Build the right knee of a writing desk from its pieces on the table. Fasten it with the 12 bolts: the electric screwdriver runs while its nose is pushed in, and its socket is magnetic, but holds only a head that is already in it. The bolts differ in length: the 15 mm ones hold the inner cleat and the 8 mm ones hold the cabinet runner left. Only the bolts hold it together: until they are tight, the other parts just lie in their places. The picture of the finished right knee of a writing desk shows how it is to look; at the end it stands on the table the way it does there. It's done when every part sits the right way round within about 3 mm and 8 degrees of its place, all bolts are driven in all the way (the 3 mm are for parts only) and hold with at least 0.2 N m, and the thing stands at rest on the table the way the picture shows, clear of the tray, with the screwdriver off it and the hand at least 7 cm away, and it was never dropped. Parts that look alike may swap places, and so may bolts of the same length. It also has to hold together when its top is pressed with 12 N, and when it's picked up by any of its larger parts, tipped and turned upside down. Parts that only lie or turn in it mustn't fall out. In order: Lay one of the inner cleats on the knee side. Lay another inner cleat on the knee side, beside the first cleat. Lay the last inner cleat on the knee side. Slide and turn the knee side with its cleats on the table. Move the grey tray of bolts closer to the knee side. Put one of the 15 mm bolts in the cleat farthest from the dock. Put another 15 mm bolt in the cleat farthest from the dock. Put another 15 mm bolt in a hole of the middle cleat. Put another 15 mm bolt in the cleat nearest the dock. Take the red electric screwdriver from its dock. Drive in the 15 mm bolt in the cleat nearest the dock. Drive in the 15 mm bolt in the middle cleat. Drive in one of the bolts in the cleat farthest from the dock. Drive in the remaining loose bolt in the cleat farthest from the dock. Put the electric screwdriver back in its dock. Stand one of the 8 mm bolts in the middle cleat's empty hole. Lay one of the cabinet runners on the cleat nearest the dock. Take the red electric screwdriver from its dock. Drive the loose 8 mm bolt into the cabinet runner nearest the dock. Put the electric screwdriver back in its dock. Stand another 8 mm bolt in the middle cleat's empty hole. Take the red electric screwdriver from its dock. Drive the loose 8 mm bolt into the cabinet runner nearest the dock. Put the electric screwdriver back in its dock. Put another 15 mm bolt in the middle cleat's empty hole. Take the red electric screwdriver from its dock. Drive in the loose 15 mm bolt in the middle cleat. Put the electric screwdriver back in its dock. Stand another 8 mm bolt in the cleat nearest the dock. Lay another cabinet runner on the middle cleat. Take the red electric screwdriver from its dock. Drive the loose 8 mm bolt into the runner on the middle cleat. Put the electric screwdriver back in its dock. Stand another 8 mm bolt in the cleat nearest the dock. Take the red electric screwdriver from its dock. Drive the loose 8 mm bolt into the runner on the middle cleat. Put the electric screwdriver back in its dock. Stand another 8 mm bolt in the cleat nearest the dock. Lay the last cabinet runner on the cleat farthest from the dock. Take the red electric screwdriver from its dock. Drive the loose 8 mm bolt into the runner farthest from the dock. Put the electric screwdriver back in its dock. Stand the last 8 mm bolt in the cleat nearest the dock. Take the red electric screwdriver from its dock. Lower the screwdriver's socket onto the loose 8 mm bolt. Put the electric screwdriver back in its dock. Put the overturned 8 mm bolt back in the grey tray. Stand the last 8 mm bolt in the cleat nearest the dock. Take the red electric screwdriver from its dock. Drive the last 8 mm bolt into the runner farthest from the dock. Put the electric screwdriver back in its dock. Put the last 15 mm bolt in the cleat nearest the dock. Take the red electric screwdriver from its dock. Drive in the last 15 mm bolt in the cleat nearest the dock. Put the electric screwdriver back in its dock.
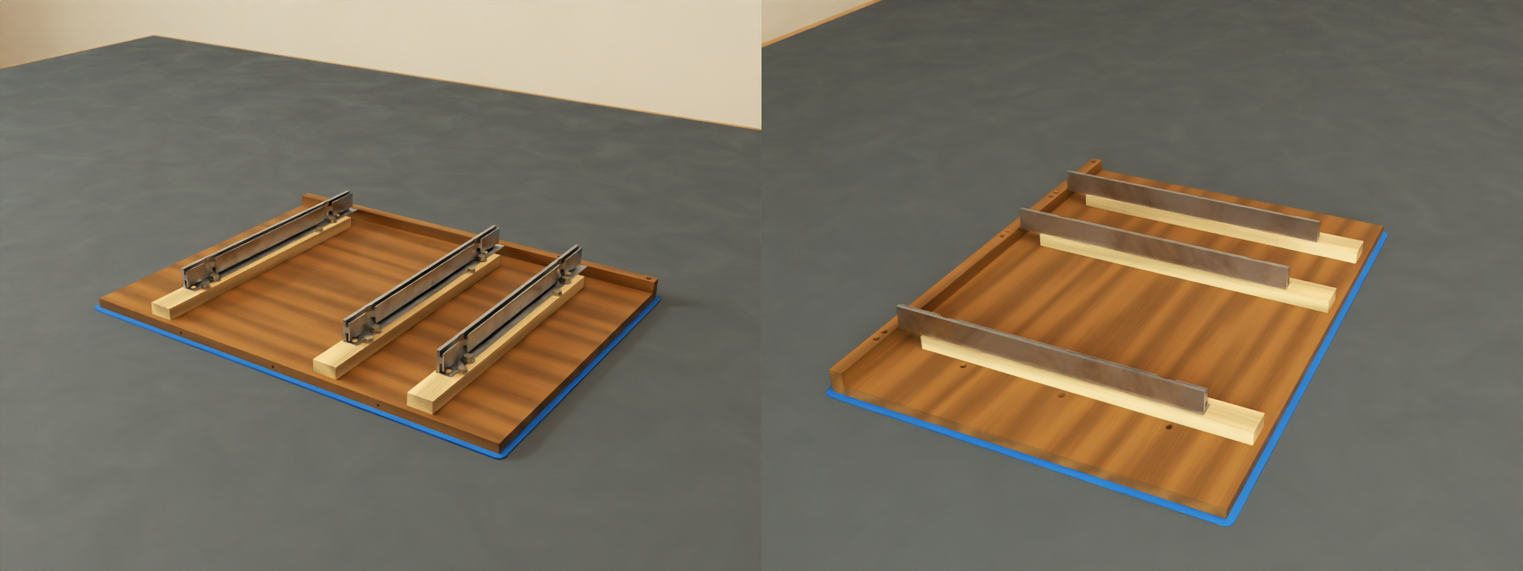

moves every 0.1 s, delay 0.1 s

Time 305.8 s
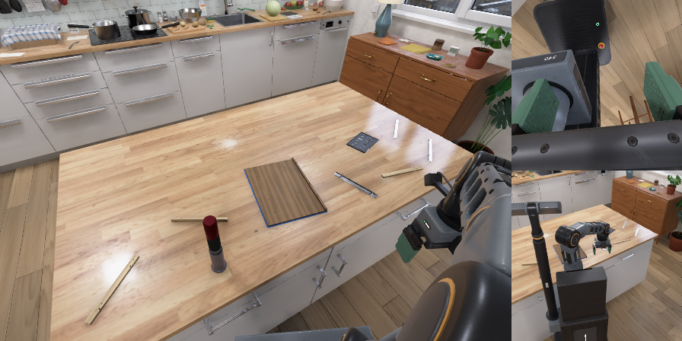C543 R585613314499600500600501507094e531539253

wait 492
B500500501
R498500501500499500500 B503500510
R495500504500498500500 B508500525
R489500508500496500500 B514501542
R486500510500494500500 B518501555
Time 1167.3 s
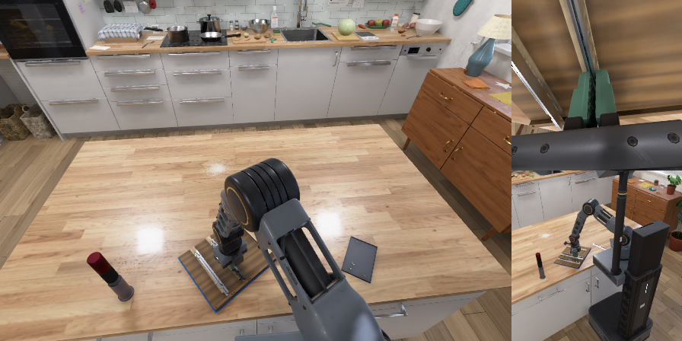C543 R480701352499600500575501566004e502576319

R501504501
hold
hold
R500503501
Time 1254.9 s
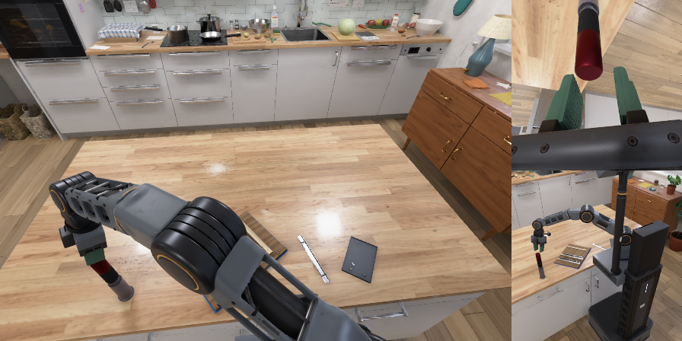C543 R400642328480597486562502422037e483573295

R556508500501486489500
R555508500501485489500
R557509502501483489500
R556509503500481489500
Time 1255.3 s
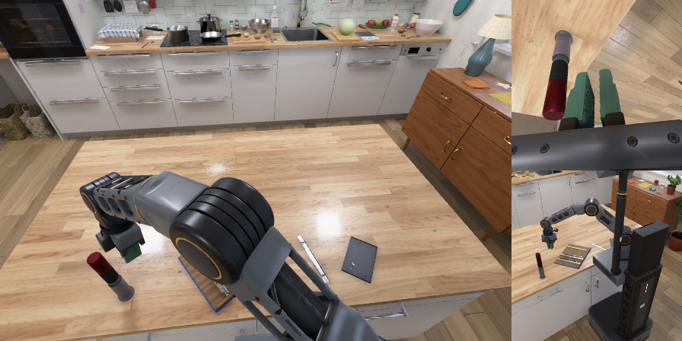C543 R426645329500599486577491437010e491563294

R555509502499480489500
R554509501497479488500
R554508500496479488500
R554508501495478488500
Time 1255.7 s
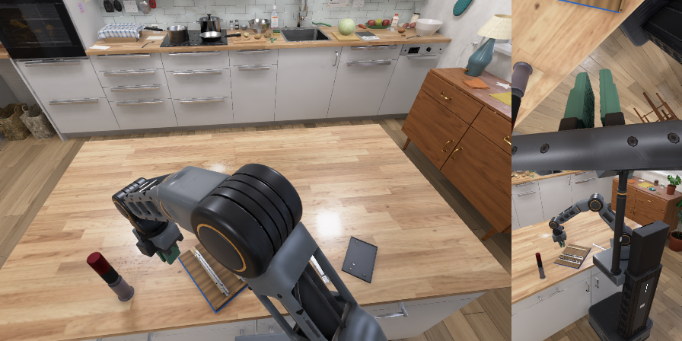C543 R449649330519597487590477462010e498557293

R555509504494478488500
R554511505492478488500
R553513504490478488500
R552513504488478488500
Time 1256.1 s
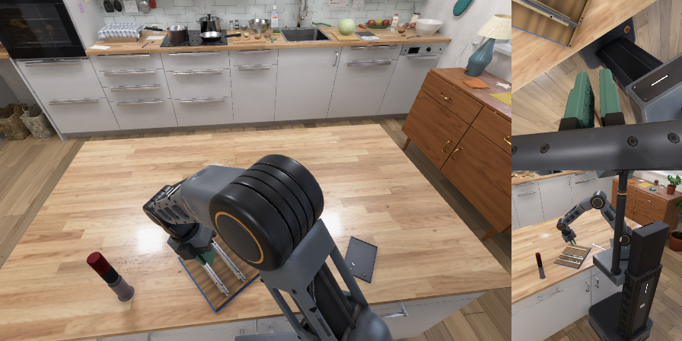C543 R473653331539591488591460495010e503554294

R550513506487479489500
R550514508485480489500
R550516509484481489500
R550516510482483490500
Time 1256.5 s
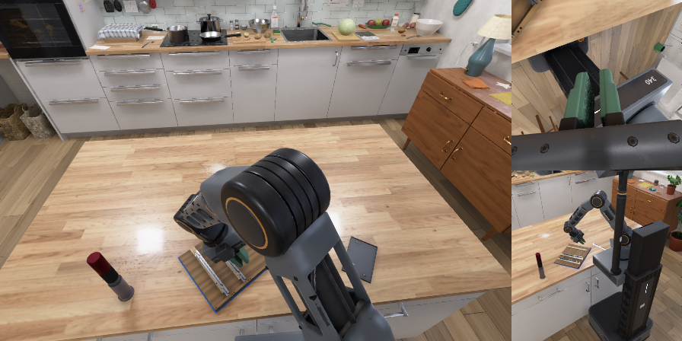C543 R495658333557581487580449531010e506556299

R551516510481484491500
R549518511481486492500
R545520511480487493500
R545521513480489495500
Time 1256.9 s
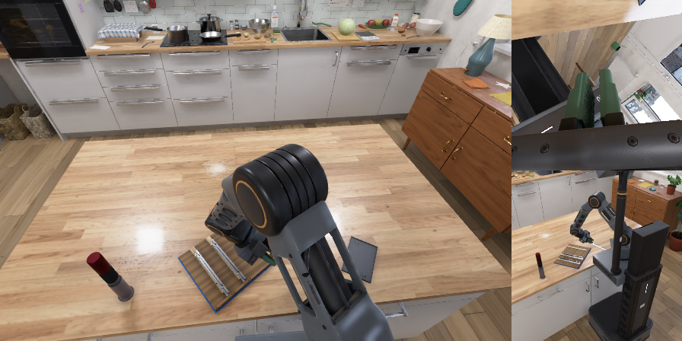C543 R516665338571568481562452562010e508561308

R546521514481490496500
R547522515482491497500
R544524516483493498500
R543525517484494500500
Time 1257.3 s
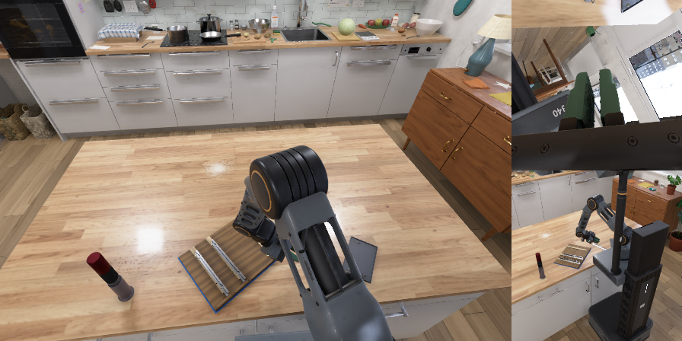C543 R536674344578557474549470582010e513571321

R542525517485495501500
R542526517487497501500
R542527517490498501500
R540526517492499502500
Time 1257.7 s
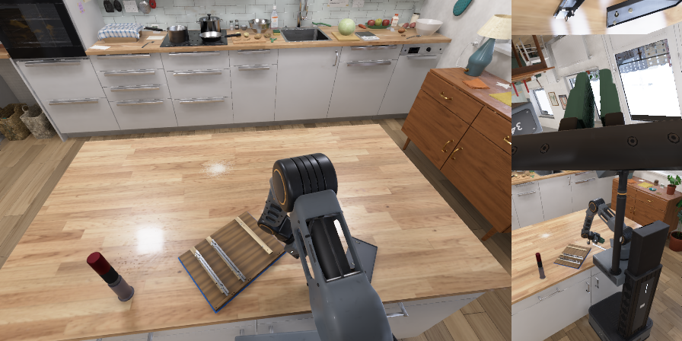C543 R554685351579551467544490589010e523583332

R538525516494500502500
R530520513496501501500
R521515510
R512509506
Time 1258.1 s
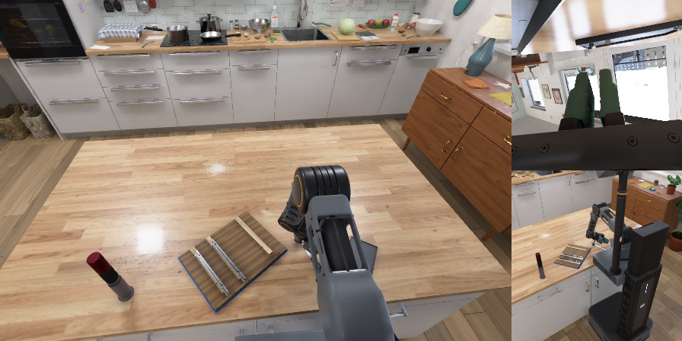C543 R570695357578549461544500590010e533595338

hold
hold
hold
hold
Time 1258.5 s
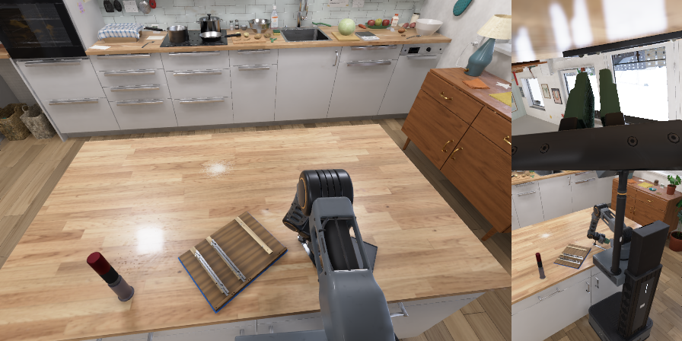C543 R573697359578549461544500590010e536597339

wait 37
R503500499
R510501496
R517503493500499500500
R523504490
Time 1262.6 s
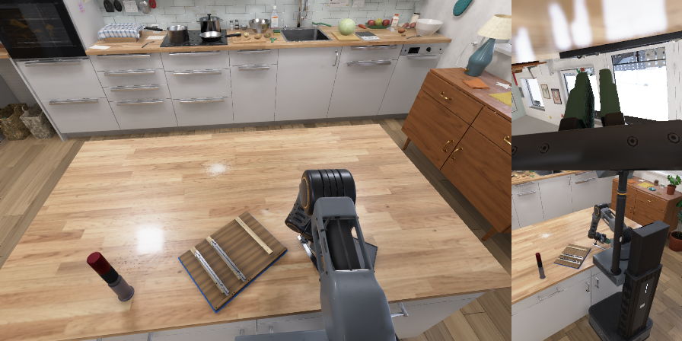C543 R575697358578549461544500590010e537597339

R523505490500499500500
R518507492
R512508496
R506507499
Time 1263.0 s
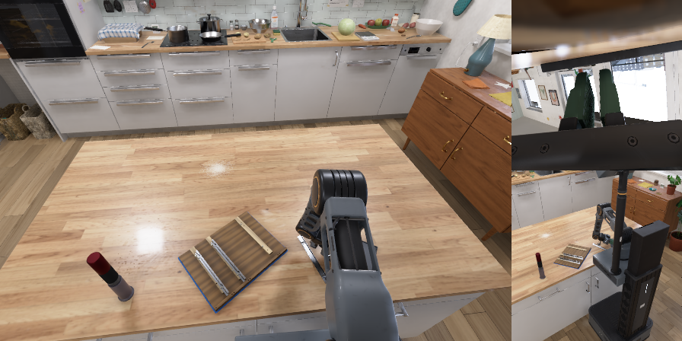C543 R584700354579549462543500590010e543597339

R502505500
hold
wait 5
R501499499500500500490
R501499498
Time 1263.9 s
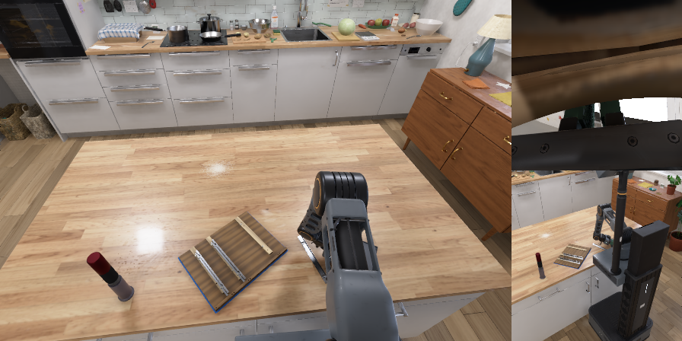C543 R585702354579549462543500590010e544599340

hold
hold
hold
hold
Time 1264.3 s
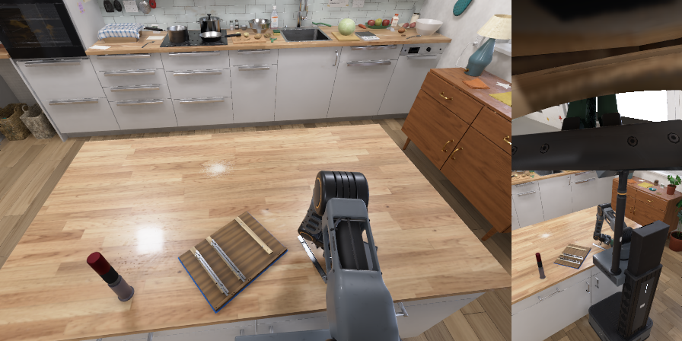C543 R586701353579549462543500590006e544599339

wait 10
R500497500
R499488499
R496481499
R489477498502500500500
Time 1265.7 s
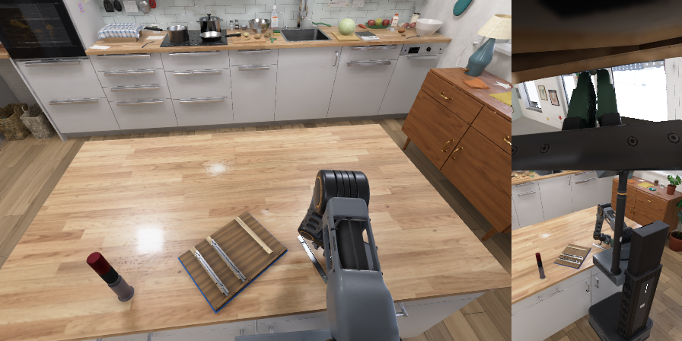C543 R585699353579549463543500590006e544597339

R479480496505500500500
R466488494509500499500
R457497493514501499500
R452500493518504500500
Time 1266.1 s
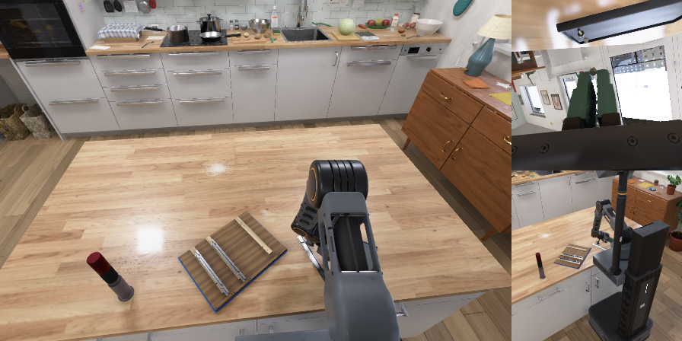C543 R576691352579551467543492590006e537587336

R450500493522507501500
R449499494526510502500
R450499493528513503500
R451500492528515504500
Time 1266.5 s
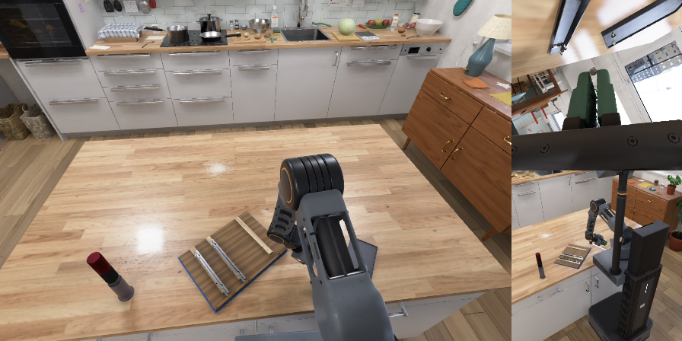C543 R555691349577561478550465579006e523581331

R452500491528517505500
R454500491527518507500
R457501493526519508500
R457502495525520509500
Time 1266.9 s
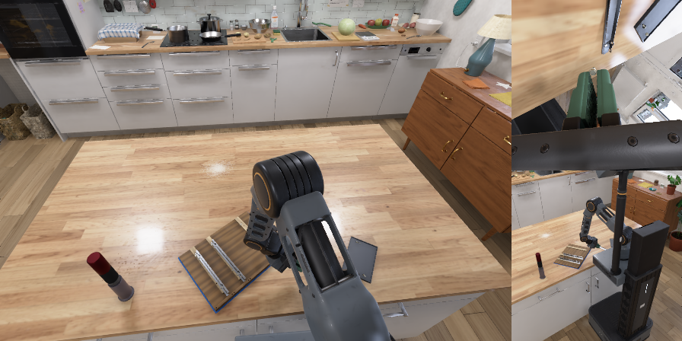C543 R534691345568572489568442544006e512575324

R457502495524521509500
R456501494523523510500
R455500493521524512500
R453499491520524513500
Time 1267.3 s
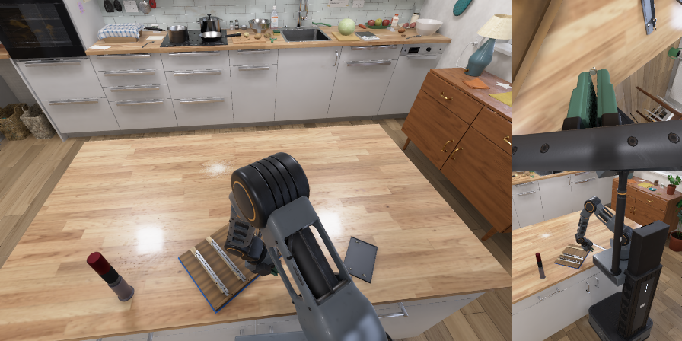C543 R515691342556583498583444499006e504572317

R452499491519524513500
R451500491518524514500
R449501492516524515500
R446500491514523516500
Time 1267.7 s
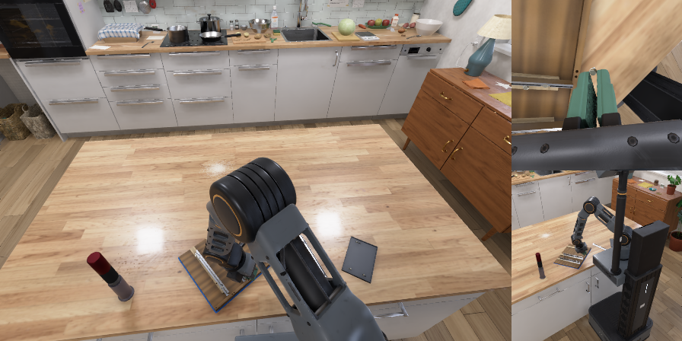C543 R495691338540591506583466455006e498568309

R446499492511520515500
R451499493509516514500
R459500494506511511500
R470500496504506507500
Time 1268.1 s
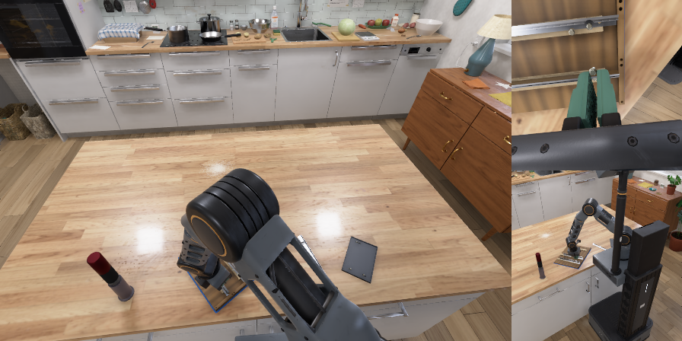C543 R473691334523596514570493429006e492568302

R482500498
R492500499500501502500
R498500499500500501500
R501500500
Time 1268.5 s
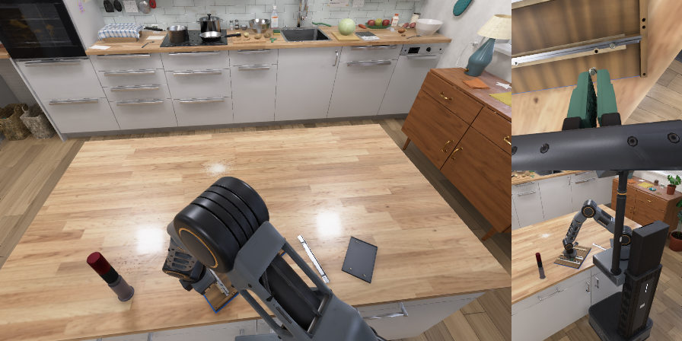C543 R464691333518597516566500425006e489569300

hold
hold
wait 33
R500501500
R501508500
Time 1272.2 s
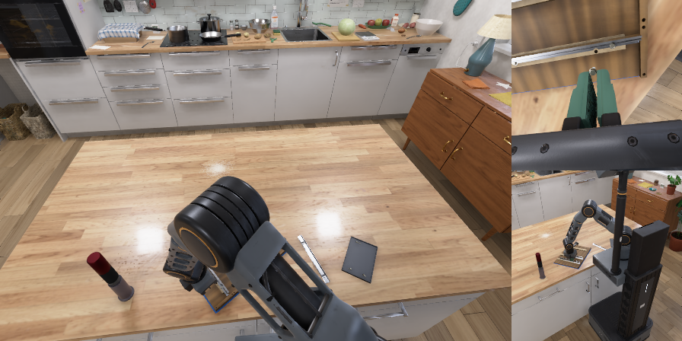C543 R464691333518597516566500425006e489569300

R502516499
R502520500
R502521501
R501516501
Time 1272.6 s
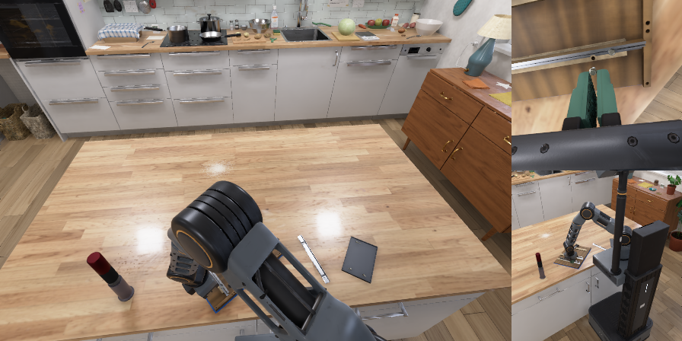C543 R465698332518597516566500425006e487573302

R501509501
hold
hold
hold
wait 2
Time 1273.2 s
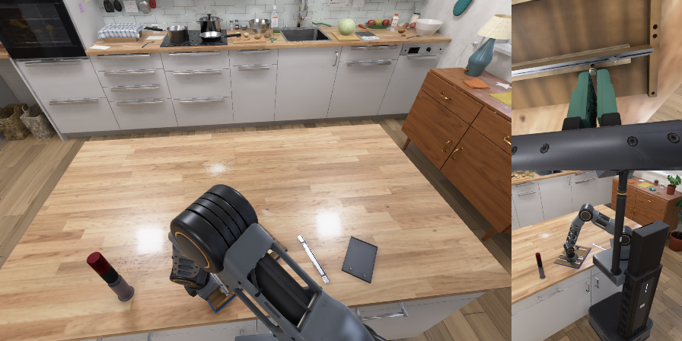C543 R465701333518597516566500425006e485577303

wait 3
R500501500
hold
R500502501
R501502501
R501503500
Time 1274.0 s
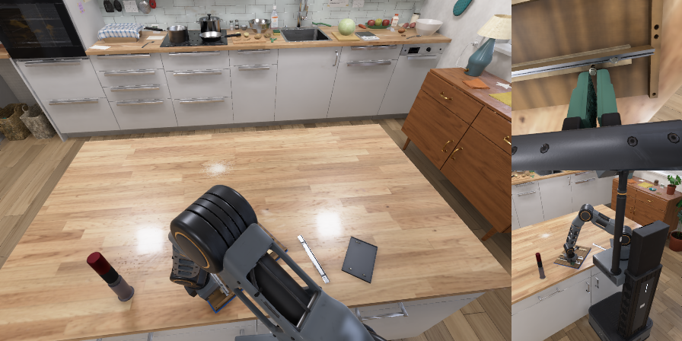C543 R465702333518597516566500425006e485577303

R501503500
hold
hold
R501500500
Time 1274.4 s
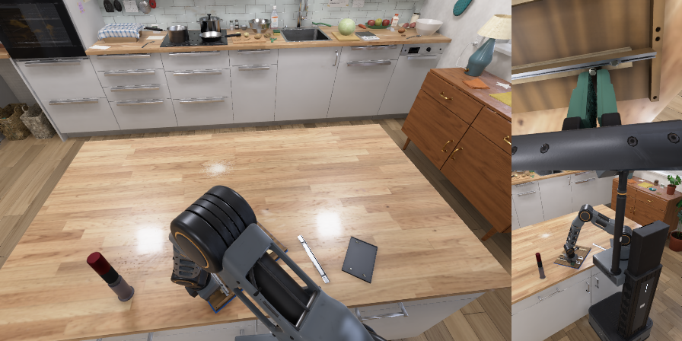C543 R465703333518597516566500425006e485578304

hold
hold
hold
hold
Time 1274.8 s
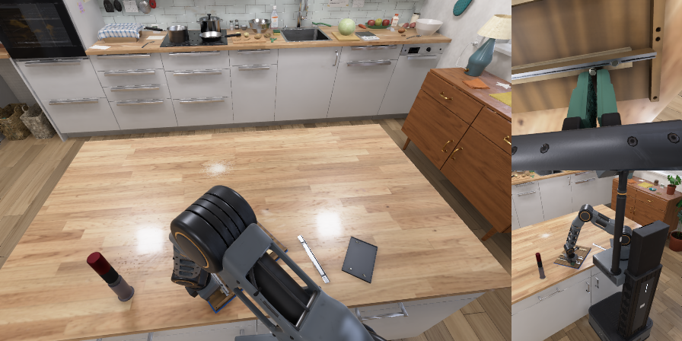C543 R465703333517597516566501425006e485578304

hold
hold
R500501500
R500502500
